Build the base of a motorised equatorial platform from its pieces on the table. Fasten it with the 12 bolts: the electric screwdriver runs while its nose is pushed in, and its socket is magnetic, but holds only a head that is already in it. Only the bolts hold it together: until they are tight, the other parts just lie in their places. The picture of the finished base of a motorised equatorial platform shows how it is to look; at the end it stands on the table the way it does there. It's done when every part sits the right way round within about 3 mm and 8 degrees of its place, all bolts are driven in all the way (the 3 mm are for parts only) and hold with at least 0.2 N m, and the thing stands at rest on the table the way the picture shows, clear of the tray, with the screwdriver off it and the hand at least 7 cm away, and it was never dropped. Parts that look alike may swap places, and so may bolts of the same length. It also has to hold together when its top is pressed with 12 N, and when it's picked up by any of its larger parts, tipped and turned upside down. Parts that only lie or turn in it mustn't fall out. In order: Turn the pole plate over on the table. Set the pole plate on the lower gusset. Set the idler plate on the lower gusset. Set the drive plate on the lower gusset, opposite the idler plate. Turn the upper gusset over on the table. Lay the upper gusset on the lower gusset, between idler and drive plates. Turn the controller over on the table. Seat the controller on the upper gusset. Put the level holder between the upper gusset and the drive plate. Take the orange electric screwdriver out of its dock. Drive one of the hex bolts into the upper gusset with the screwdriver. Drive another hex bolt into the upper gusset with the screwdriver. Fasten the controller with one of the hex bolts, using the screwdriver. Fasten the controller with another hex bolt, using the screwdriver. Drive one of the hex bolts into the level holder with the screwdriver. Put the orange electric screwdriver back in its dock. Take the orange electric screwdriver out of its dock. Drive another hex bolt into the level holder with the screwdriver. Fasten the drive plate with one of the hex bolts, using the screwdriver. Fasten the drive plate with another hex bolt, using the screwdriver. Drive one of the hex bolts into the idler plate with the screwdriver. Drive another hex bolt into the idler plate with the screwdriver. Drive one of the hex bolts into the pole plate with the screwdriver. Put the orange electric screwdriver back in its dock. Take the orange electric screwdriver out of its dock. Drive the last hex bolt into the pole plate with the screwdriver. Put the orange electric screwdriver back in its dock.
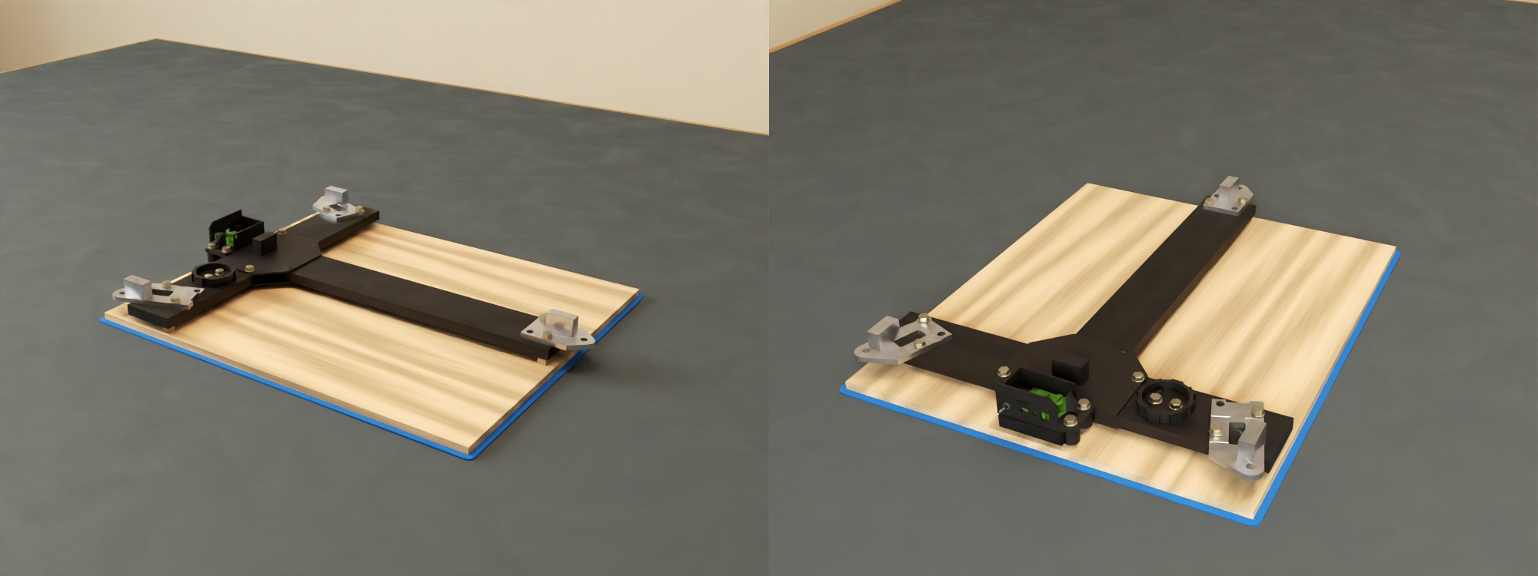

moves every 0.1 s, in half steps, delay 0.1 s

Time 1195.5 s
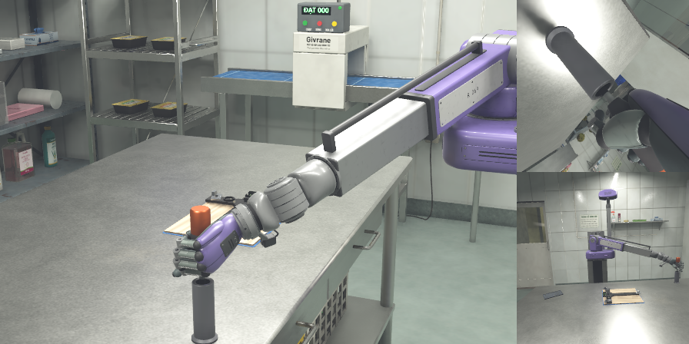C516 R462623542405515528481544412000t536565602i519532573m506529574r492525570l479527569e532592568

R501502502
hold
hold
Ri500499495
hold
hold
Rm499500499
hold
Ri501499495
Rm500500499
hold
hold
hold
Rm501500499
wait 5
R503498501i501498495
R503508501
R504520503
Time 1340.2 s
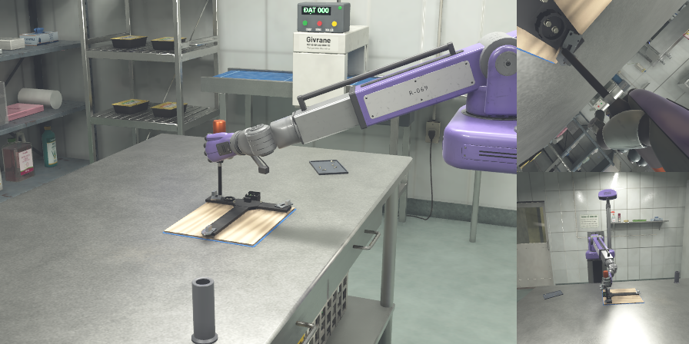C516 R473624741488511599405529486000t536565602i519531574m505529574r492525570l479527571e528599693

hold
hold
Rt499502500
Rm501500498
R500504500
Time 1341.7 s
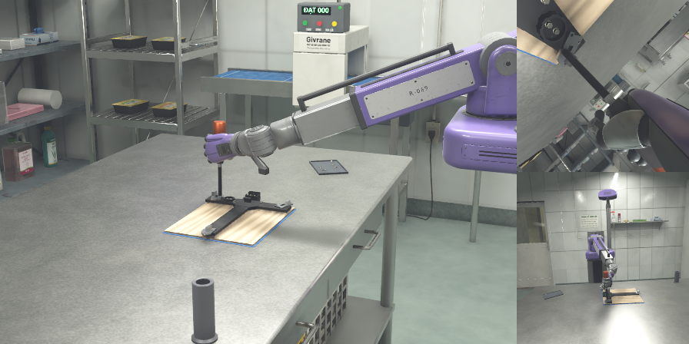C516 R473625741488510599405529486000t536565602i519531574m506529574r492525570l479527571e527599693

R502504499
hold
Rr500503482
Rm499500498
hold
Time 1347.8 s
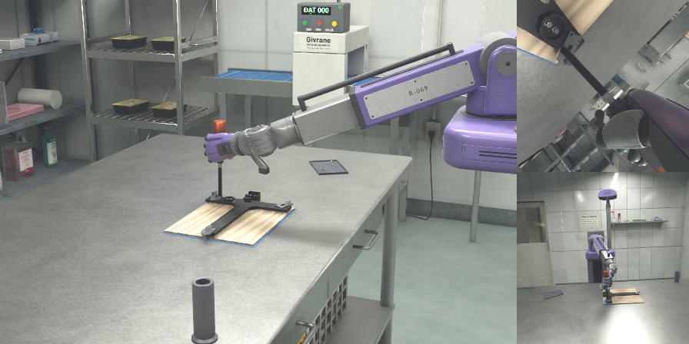C516 R473624741488510599405529486000t536565602i520531574m505529574r492525570l480527571e528599692

R525484543496498491500i501499495
R531492561493496486500
R538498575491496480500i500499495
R542502584490498478500r499503482
R547504589490498478500
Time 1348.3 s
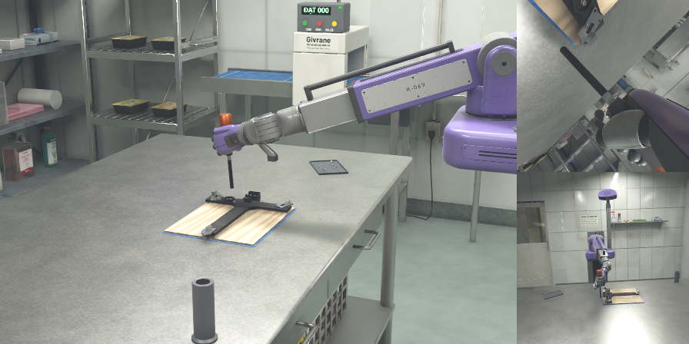C516 R480623753488515598409538483000t536565602i519531573m505529574r492525570l480527571e533593704

R547508586488496479500
R548510588487496477500
R547512589487498477500m500501498
R546512587487498477500
R546512587488496479500
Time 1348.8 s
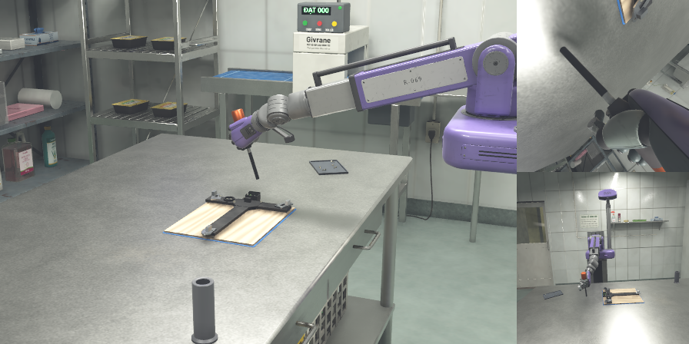C516 R492626777490527596419554476000t536565602i519531573m505529574r491525570l480527571e539588726

R548514588490496478500
R549514585490496478500t498503498r500503482
R549514585487498477500m500500498
R551516584487498477500
R552518586489496477500
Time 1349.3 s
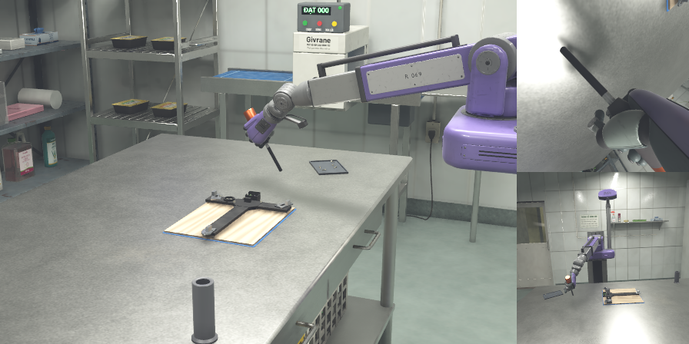C516 R504631800493538592432566468000t536565602i519531573m505529574r492525570l480527571e544585750

R553518583490496478500
R552518582490498478500m500499499
R551520580490498478500
R552522582487498477500
R555522582487498477500
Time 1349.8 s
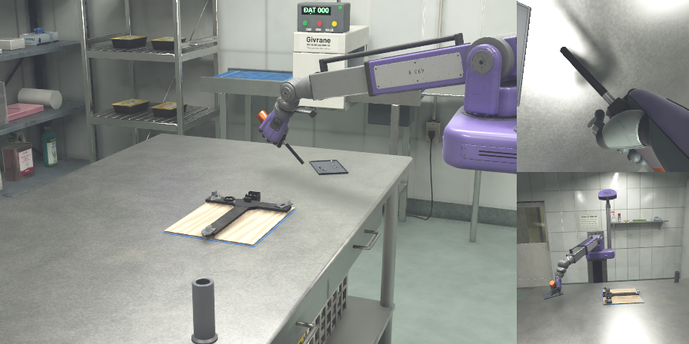C516 R518638823499547588449575459000t536565601i519531573m505529574r492525570l480527571e547586774

R558520581490498478500l504500479
R558522576491498480500t498503499
R552522568491498482500
R543524557492498484500i500500495l503500479
R529522537
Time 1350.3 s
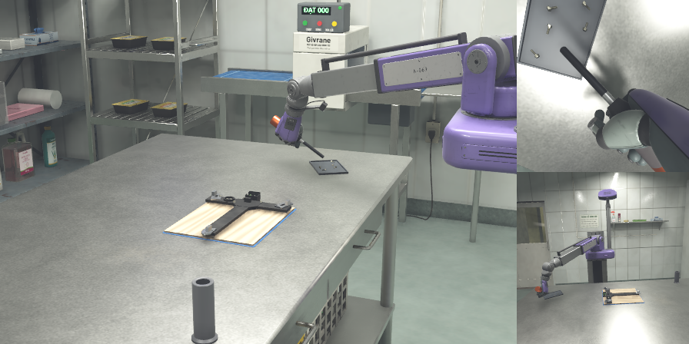C516 R533645844506555583465579450000t536565602i519531573m505529574r492525570l480527571e551589798

R516518519m501500498
R507508506i501499496l503500480
hold
hold
Rm500500499
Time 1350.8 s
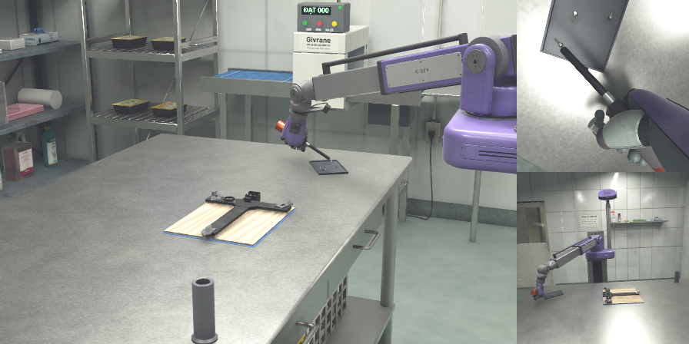C516 R537650850508556583468580449000t536565602i519532573m506529574r492525570l480527571e553593804

Rt498502499
Rr500503483
Rm499500499
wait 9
Rm501500499
hold
hold
hold
hold
hold
hold
Ri501498496
Rm499500498
hold
Rt498503498
hold
hold
Ri501499496
Rr499503483
hold
Rm501500499
hold
hold
Rr500503483
hold
hold
Ri501500496
hold
hold
Rm499500499l502499480
Rt499502499
hold
Ri501499496l503500480
hold
hold
hold
hold
Rm501500499
R502498499498502501500l503500480
R504502500498506501500r500503484
R506504499
R508504498t498503499
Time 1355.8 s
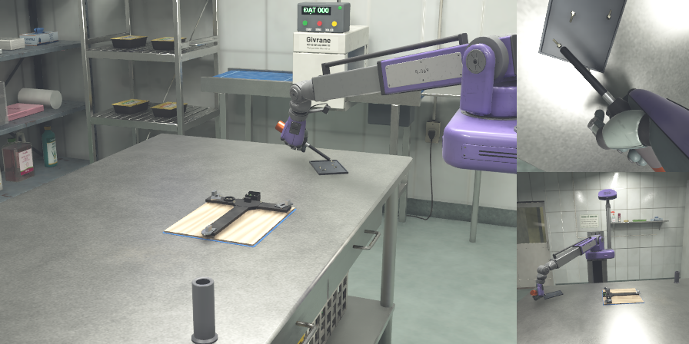C516 R537650850510556582467580449000t536565601i519532573m506529574r492525570l480527571e552593804

R513502494
R518500491
R522498494500504500500
R523498502500510500500l504500479
R521498508500516500500m499500498
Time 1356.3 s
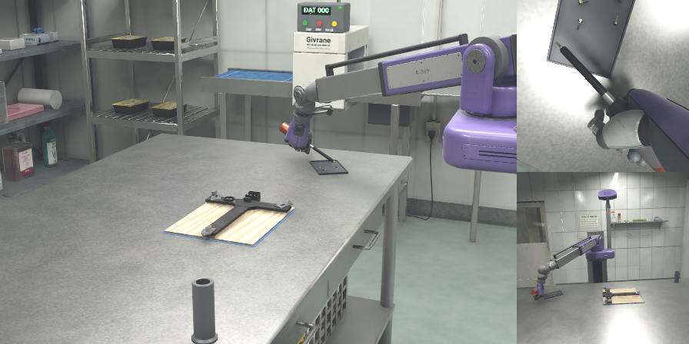C516 R541651849512556582466580450000t536565602i519532573m506529574r492525570l480527571e555594803

R519498513498520501500
R520496515498522501500l503500479
R522496514500524500500
R521496512500524500500
R522496509500524500500
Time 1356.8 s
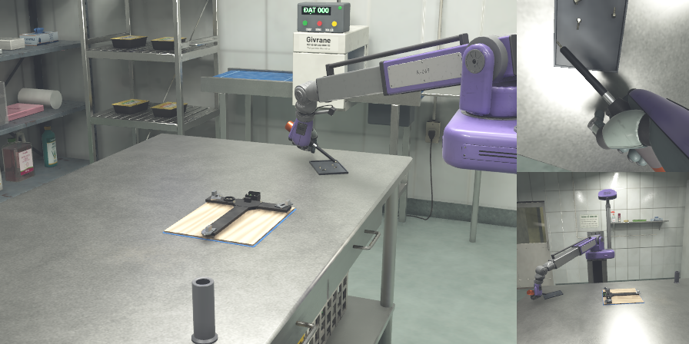C516 R548651853528556578457580458000t536565602i519532573m505529574r492525570l480527571e556594807

R522496509501522502500
R522496509501522502500i500498496m501500499l503500480
R523496507500524500500
R525496506500524500500
R527496505500522500500
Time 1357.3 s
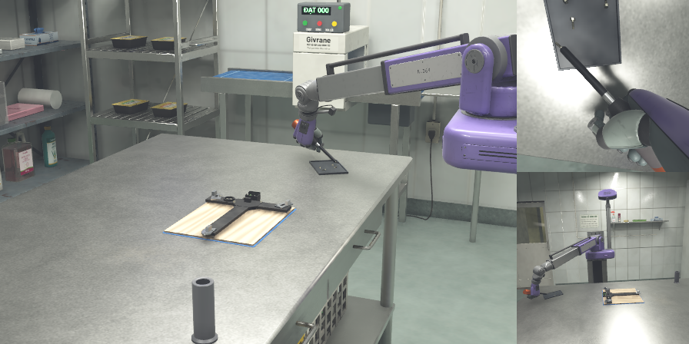C516 R554651856545556570450580468000t536565602i519531574m506529574r492525570l480527571e556594811

R528496502500522500500
R527496501501522502500
R524494500499522503500i501499496
R518494491498514501500
R511496481500506500500
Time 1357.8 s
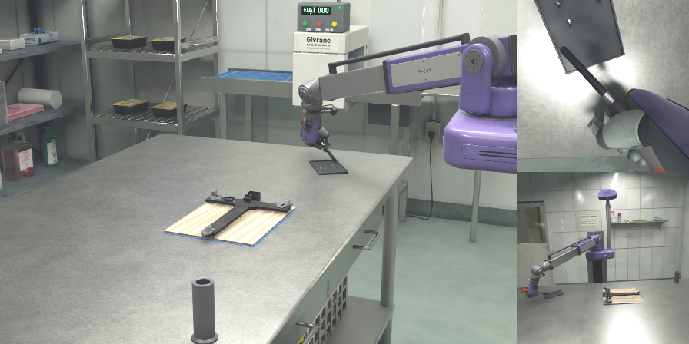C516 R561651856557556560444580479000t536565602i519531574m506529574r492525570l480527571e559594814

R505496473m499500499
R504498471
R504498471r499503483
R505498473
R505498473
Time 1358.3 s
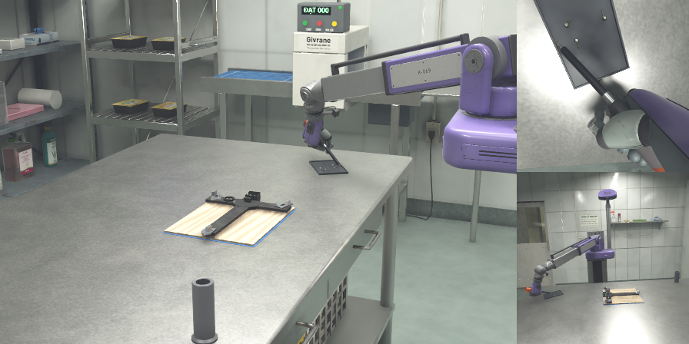C516 R563651849558556559444580480000t536565602i519531574m505529574r492525570l480527571e560594808

R505498473
R505498473m501500499
R505498473i501500496
R507498472
R506498471
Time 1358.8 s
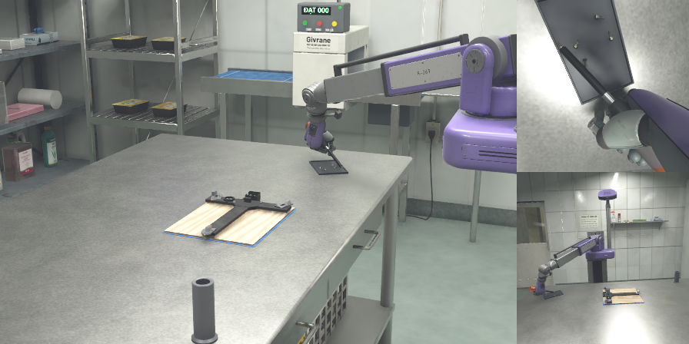C516 R564652843558556559444580479000t536565602i519532573m506529574r491525570l480527571e562594802

R504498471l502499480
R505498473
R505498473m500499499
R505498473l503500480
R504498476r500503483
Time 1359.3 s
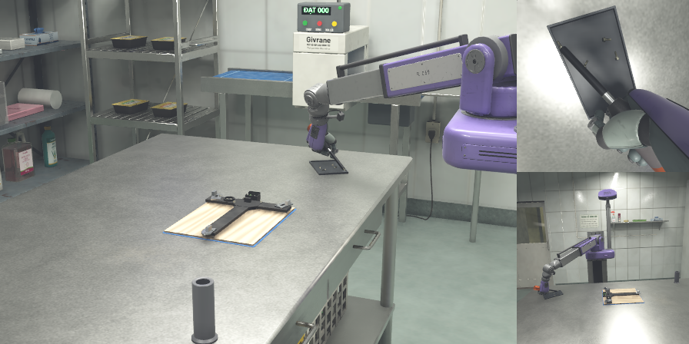C516 R565652835558556559444580479000t536565602i519532573m506529574r491525570l479527571e563594795

R503496479
R503496488
R502498495i500499496
R500498500m499500498
R497496504l503500479
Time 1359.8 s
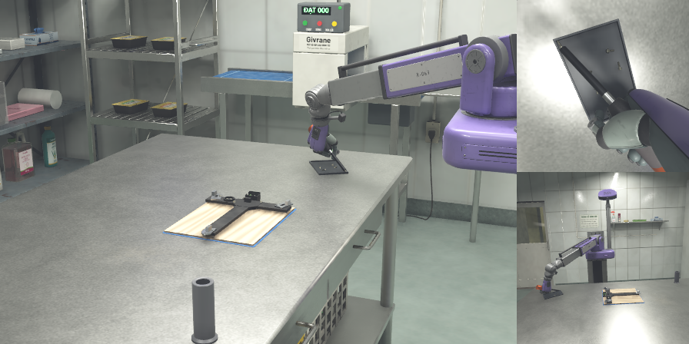C516 R566652832558556559444580479000t536565602i519532573m506528574r492525570l480527571e564594791

R498494505
R498492505
Rm500501499
R500494500
hold
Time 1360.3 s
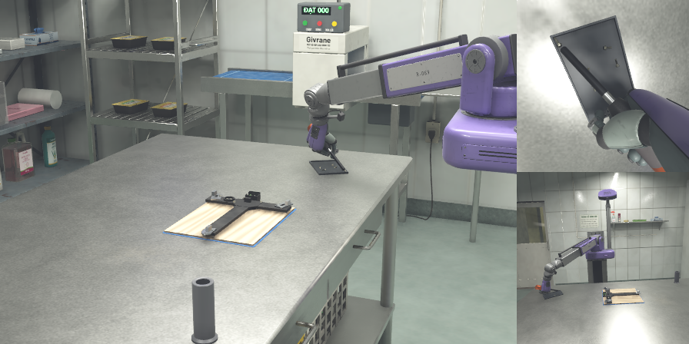C516 R565651833558556559444580480000t536565602i519532573m505529574r492525570l480527571e563593792

Rt498502498i501499497
Rm501500499
hold
hold
hold
Rm500500498
Ri501498496
Rl504500479
Rt498502500
hold
hold
Ri501499496m500499499l503500480
hold
hold
hold
Rt498503498
hold
Ri501500496m500500498
Rt498503498
hold
hold
hold
hold
Rm499501499l503500480
hold
hold
Rt499503499
hold
Rm501500499
hold
hold
Ri500499496
hold
Rr500503484l502499480
Rt498502499m500499498
hold
Rl503500480
hold
Ri501498497
hold
hold
hold
Ri501499496m500500499
hold
hold
Rl503500480
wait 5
Rr499503483
hold
Rm499501499
Ri501500496
hold
hold
hold
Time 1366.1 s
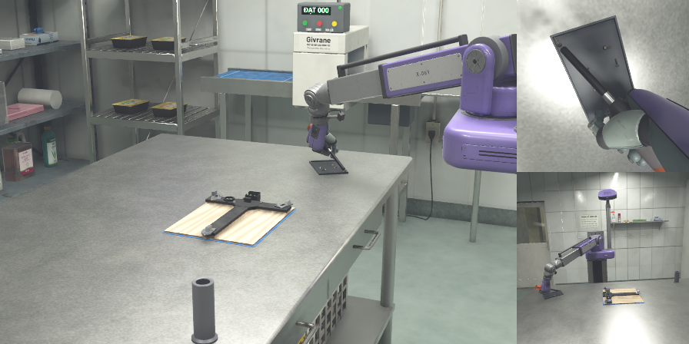C516 R565651833558556559444580480000t536565602i519532573m506529574r492525570l480527571e563593792

Rm501500499
hold
hold
Rr500503483
Rm500499498
hold
Ri500499496
Rt498503499
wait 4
Rm500500499
R504498500498504501500i501498496
R512500501496512500500
R520500504496518500500
R524500504495520498500i501499496
R518502500495516498500
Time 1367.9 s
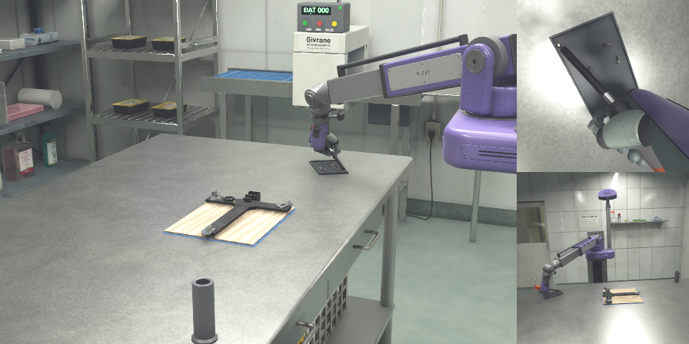C516 R568651834564556552443580483000t536565602i519531574m506529574r492525570l480527571e564594795

R503502496497500499500
R490502494498490501500
R490502494
Rt498503498
R501498497
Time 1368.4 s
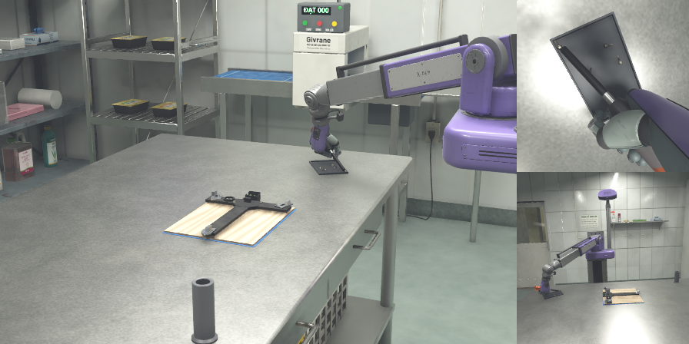C516 R568653833565557551444581481000t536565602i519531574m506529574r492525570l480527571e563595796

R503498496
R505498496
R505496496502500499500l504500479
R505494496506504493500
R506492495508508485500
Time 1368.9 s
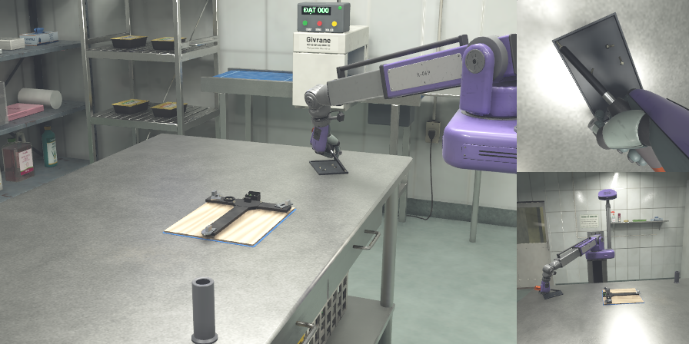C516 R569653832566556551445581482000t536565602i519531574m506529574r492525570l480527571e563595795

R506490495509510482500t498502498
R506490495509510482500l503500480
R506490495509510482500
R506492495509510482500
R506490495508510480500
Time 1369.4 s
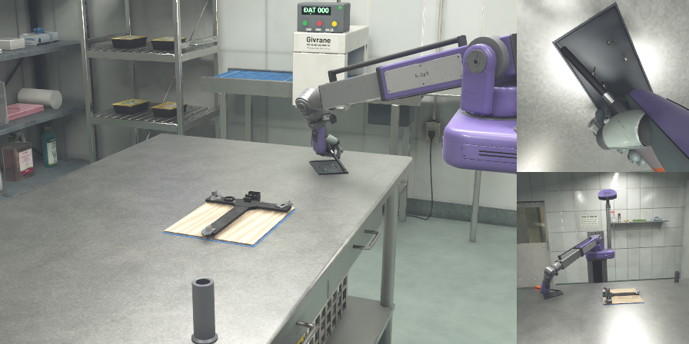C516 R571650832578540548458591494000t536565601i519531574m506529574r492525570l480527571e557597794

R505490496508512480500t499502500
R505490496509512482500
R505490496509510482500m500501499
R505490496509510482500
R502490495509508487500
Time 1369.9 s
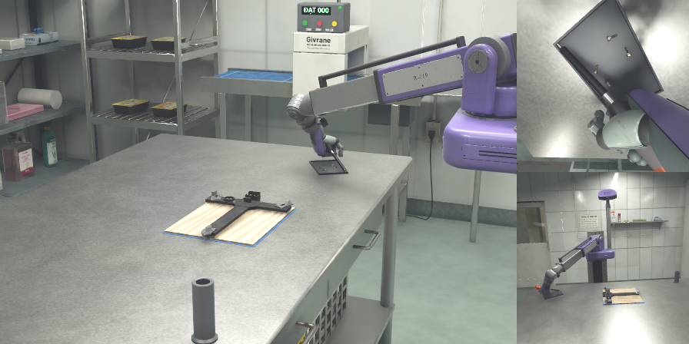C516 R572648831588521542475597504000t536565602i519531574m506529574r492525570l480527571e550602793

R503490496506504493500
R501490497t498503498
R500490500l503500480
R501492502m500500499
R500496504i501500496
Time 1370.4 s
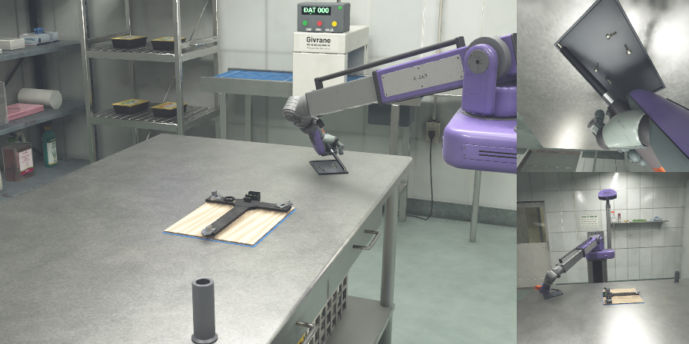C516 R572646830590515540480598508000t536565602i519531574m506529574r492525570l480527571e547603793

R499496507
R499496507m499499499
R498496505
R499496503
hold
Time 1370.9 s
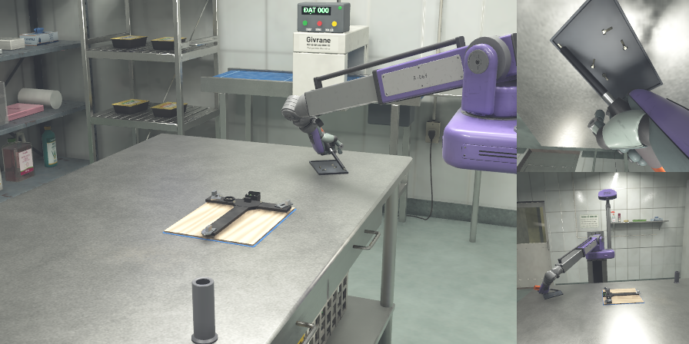C516 R572645832590515540480598508000t536565601i519532573m505529574r492525570l480527571e546603795

Rm501500498
hold
Ri501499496
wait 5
Rm500500499
Rt499503499
hold
hold
hold
hold
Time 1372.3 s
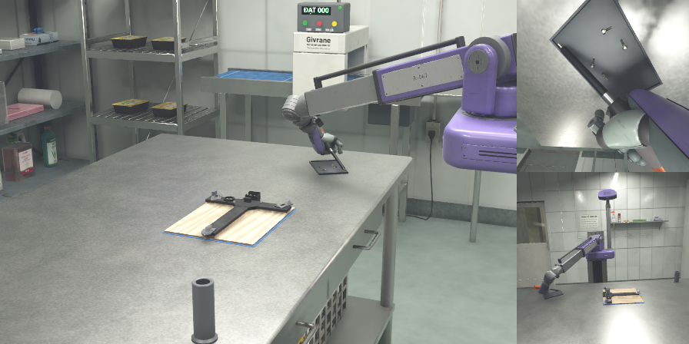C516 R572645832590515540480598508000t536565602i519532573m506529574r492525570l480527571e546603795

hold
hold
Rl502500480
Rt498503498
Ri501498496
hold
Rl503500480
hold
hold
Rr499503483
Rt498502499
hold
hold
hold
Ri501499496
hold
Rr500503483
hold
hold
Rm499500499
Ri500500496
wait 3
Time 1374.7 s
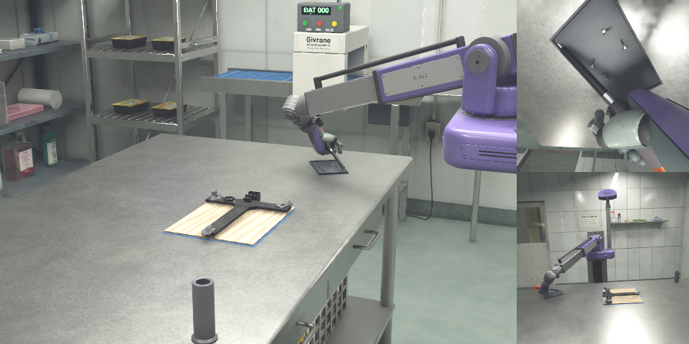C516 R572645832590515540480598508000t536565602i519532573m505529574r492525570l480527571e546603795

Rm501500499
Rl504500480
hold
hold
Rl503500480
Ri501499497
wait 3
R499494498t498503499
R492480493
R481468483503498505500
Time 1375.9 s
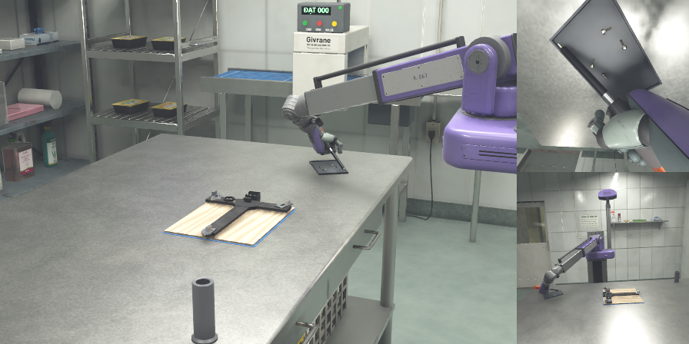C516 R571645832590515540480598508000t536565602i519532574m506529574r492525570l480527571e546602795

R458462462505492511500
R437464446509488514500
R423468437511486515500
R417472433512486516500
R418472430511486519500l502500480
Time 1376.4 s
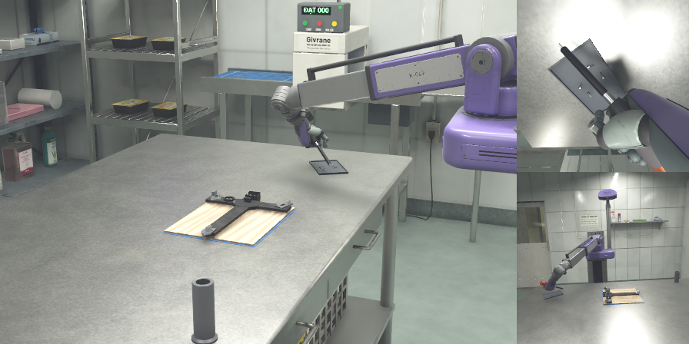C516 R556636820585520549470595513000t536565602i519532574m506529574r492525570l480527571e539594781

R420472430511486519500
R419476432510486517500
R419480432510486517500i501499496l503500480
R420480430511484519500
R424480428511484519500
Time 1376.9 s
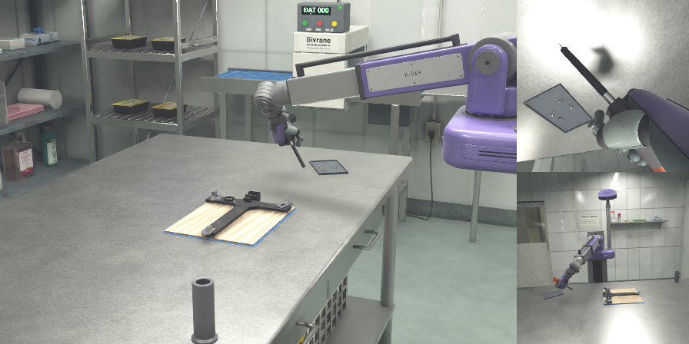C516 R533631802573526563454587517000t536565602i519532574m506529574r492525570l480527571e529587758

R423480426513486518500
R423478426512486516500
R425476427510484517500m499501499
R426474429511484519500
R425474427511484519500r499503483
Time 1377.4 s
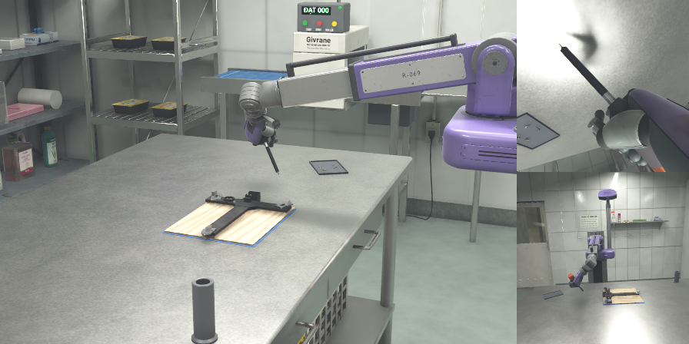C516 R511626783559529575439577519000t536565602i519532574m505529574r492525570l480527571e520583734

R425478427510484517500m500500499
R424480428511484519500l503500480
R422480429511484519500
R425480427510486517500
R429480425510486517500
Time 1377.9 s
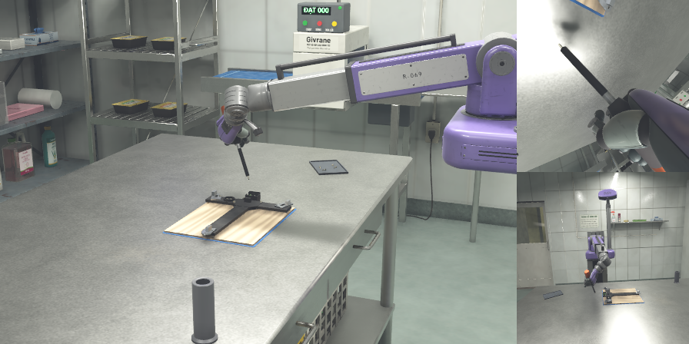C516 R489620763543528586425563517000t536565602i519532574m505529574r491525570l480527571e512581713

R428482423513484518500m501499499
R429490425513484518500t498503498r500503483
R439504436510484515500
R454516451507488514500m500500498
R476524472504492509500
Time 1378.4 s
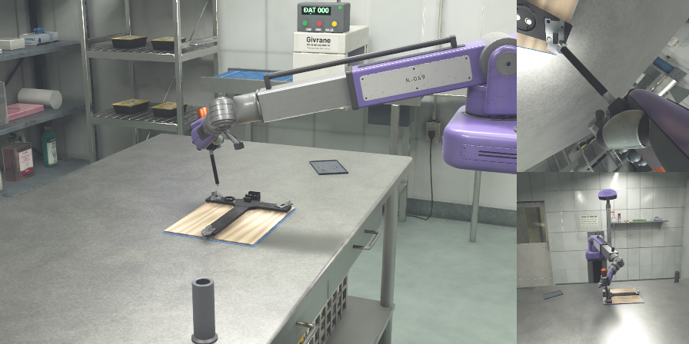C516 R470619744527523594414550513000t536566602i519532574m506529574r492525570l480527571e504584694

R491526491
R501516502
hold
Rt498502498
Ri501498496
Rt498502499m500500499
